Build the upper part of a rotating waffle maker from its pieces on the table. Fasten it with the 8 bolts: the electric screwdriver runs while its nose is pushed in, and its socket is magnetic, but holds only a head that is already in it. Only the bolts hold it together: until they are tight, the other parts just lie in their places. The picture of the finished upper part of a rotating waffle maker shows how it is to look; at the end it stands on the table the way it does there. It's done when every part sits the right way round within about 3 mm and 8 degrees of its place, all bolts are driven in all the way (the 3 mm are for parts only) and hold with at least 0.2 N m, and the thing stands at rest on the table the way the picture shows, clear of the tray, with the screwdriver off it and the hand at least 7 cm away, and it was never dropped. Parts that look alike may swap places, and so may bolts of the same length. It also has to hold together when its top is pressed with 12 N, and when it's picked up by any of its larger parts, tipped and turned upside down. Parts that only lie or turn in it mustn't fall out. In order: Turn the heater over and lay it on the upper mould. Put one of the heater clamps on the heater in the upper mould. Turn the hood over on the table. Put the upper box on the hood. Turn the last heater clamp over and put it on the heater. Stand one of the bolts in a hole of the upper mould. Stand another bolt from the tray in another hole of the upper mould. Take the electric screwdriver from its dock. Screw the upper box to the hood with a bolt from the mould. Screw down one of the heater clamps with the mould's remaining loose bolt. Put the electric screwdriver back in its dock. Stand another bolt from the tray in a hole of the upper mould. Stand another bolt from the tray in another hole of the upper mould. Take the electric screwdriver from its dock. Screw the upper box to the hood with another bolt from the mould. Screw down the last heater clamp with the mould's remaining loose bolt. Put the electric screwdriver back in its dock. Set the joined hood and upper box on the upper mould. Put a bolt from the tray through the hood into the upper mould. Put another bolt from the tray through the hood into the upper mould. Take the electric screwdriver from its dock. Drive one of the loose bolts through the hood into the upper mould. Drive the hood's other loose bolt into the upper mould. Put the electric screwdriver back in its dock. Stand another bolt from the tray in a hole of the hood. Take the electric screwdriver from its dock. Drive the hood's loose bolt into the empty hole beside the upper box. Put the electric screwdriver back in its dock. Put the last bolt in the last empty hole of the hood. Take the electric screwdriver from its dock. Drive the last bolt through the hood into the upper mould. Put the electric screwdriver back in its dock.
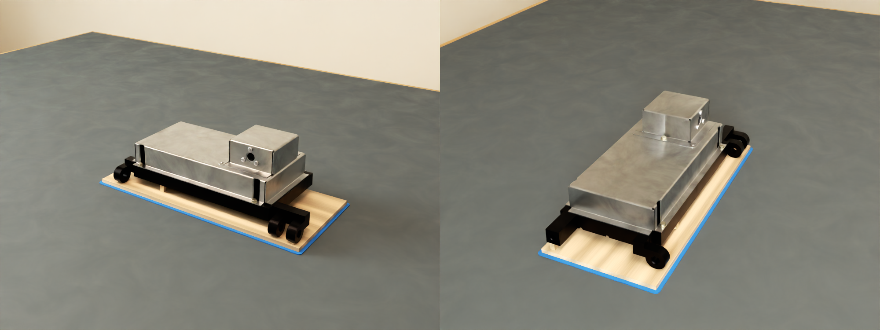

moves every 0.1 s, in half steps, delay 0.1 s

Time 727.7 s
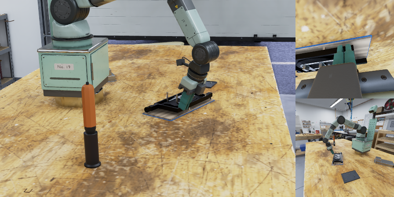C518 R530640649469591525437500423006e507523664

hold
hold
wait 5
R502502501
hold
hold
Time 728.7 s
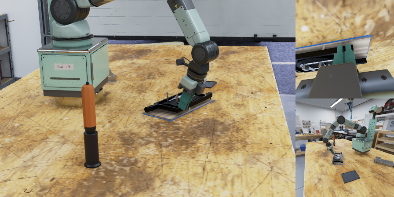C518 R530640649469592525437500423006e507523664

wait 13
R500500500500500500508
hold
hold
hold
hold
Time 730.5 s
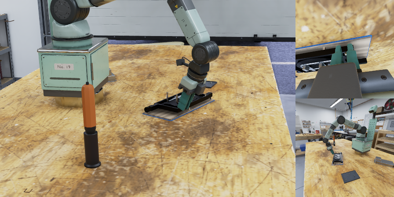C518 R530640649469592525437500423014e507523664

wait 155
R501496498
R501488496500498500500
R499470489500494497500
R495450481502490494540
R486432473502484491540
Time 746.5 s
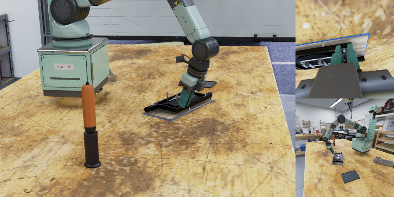C518 R530634647470592524440501420014e504518663

R477420468503478490540
R469416462503474490538
R466416454503474487500
R462422445503474487500
R457426436502472488500
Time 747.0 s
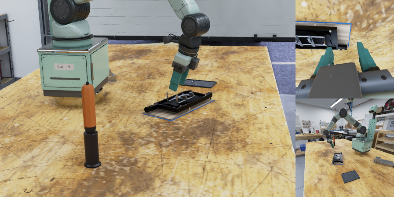C518 R522613636476595520459509409056e491500660

R452432432500472490500
R452436432500472490500
R452444432503472490500
R450448428502472488500
R449452427500472490500
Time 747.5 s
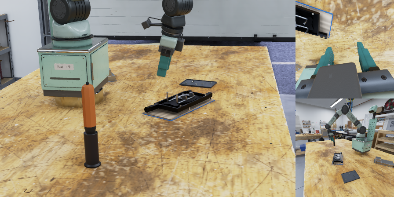C518 R509597618481597516485513402056e477489655

R444456426500472490500
R442458419499472489500
R445462419498472490500
R445468419499472492500
R445474419499472492500
